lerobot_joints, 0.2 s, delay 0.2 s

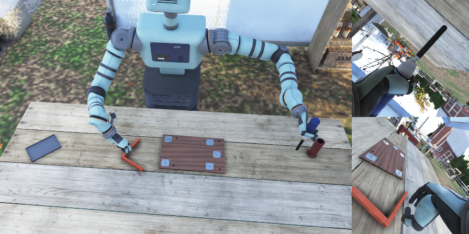R joints 42 31 -11 94 92 -103 1, 549 -172 847, 0 0 -100, 49 87 0, 4, tips 14 27 90, 15 51 92, 5 36 62. L joints -4 79 12 99 12 -32 -8, 529 641 1016, 52 85 -7, -85 52 11, 0, tips 31 -56 85, 16 -30 60, 5 -28 60. Torso joints 205. Base. Camera 1200 114 1905, -63 -5 -77, -8 100 0
{"right_j1.pos": 42.4, "right_j2.pos": 31.5, "right_j3.pos": -11.0, "right_j4.pos": 93.5, "right_j5.pos": 91.8, "right_j6.pos": -102.7, "right_j7.pos": 1.0, "right_grip.pos": 5, "right_thumb_x.pos": 14.4, "right_thumb_y.pos": 27.0, "right_thumb_z.pos": 90.4, "right_index_x.pos": 15.1, "right_index_y.pos": 51.5, "right_index_z.pos": 91.7, "right_middle_x.pos": 5.1, "right_middle_y.pos": 36.1, "right_middle_z.pos": 62.2, "left_j1.pos": -4.5, "left_j2.pos": 78.9, "left_j3.pos": 12.5, "left_j4.pos": 98.8, "left_j5.pos": 12.5, "left_j6.pos": -32.1, "left_j7.pos": -7.5, "left_grip.pos": 0, "left_thumb_x.pos": 30.7, "left_thumb_y.pos": -55.6, "left_thumb_z.pos": 85.1, "left_index_x.pos": 16.4, "left_index_y.pos": -29.7, "left_index_z.pos": 59.7, "left_middle_x.pos": 5.1, "left_middle_y.pos": -28.4, "left_middle_z.pos": 59.6, "t1.pos": 205.3, "forward.pos": 0.0, "left.pos": 0.0, "turn_left.pos": 0.0}

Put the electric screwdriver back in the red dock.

{"right_j1.pos": 42.1, "right_j2.pos": 31.1, "right_j3.pos": -11.0, "right_j4.pos": 92.9, "right_j5.pos": 91.4, "right_j6.pos": -102.4, "right_j7.pos": 0.3, "right_grip.pos": 5, "right_thumb_x.pos": 14.4, "right_thumb_y.pos": 27.1, "right_thumb_z.pos": 90.4, "right_index_x.pos": 15.0, "right_index_y.pos": 51.4, "right_index_z.pos": 91.5, "right_middle_x.pos": 4.8, "right_middle_y.pos": 36.2, "right_middle_z.pos": 61.8, "left_j1.pos": -13.2, "left_j2.pos": 76.2, "left_j3.pos": 23.8, "left_j4.pos": 99.8, "left_j5.pos": 15.3, "left_j6.pos": -52.7, "left_j7.pos": 0.1, "left_grip.pos": 0, "left_thumb_x.pos": 27.8, "left_thumb_y.pos": -62.6, "left_thumb_z.pos": 81.1, "left_index_x.pos": 17.5, "left_index_y.pos": -36.6, "left_index_z.pos": 43.8, "left_middle_x.pos": 5.3, "left_middle_y.pos": -37.3, "left_middle_z.pos": 47.6, "t1.pos": 208.0, "forward.pos": 0.0, "left.pos": 0.1, "turn_left.pos": 0.0}
